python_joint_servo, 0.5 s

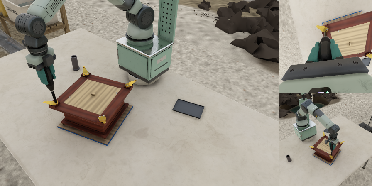R joints 10 44 22 75 -17 65 -91, 578 -3 1050, 0 0 -100, -97 -25 0, 32. Camera 862 762 1583, -56 -52 -64, -68 73 0
arm.servo_j([0.176, 0.766, 0.386, 1.304, -0.293, 1.132, -1.590])
arm.gripper.move(0.032)

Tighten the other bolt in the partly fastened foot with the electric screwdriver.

arm.servo_j([0.176, 0.767, 0.385, 1.318, -0.295, 1.111, -1.586])
arm.gripper.move(0.000)
